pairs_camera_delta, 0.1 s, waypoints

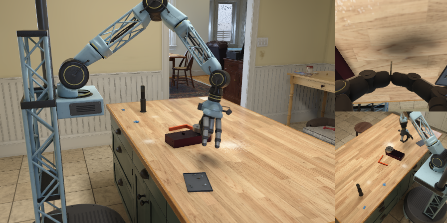R 169 116 1463, -24 95 22, 18 26 -95, 0, tips 0 -13 158, 30 108 169, 0 10 160, -30 108 169. Camera 1362, 0 -96 -26

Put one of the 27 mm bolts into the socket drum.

position x=+9 y=-22 z=+40 rotation rx=+0.5 ry=+20.1 rz=+8.4 thumb thumb_x=+0 thumb_y=+2 thumb_z=-1 index index_x=+0 index_y=+1 index_z=+0 middle middle_x=+0 middle_y=-3 middle_z=-1 ring ring_x=+0 ring_y=+0 ring_z=+0
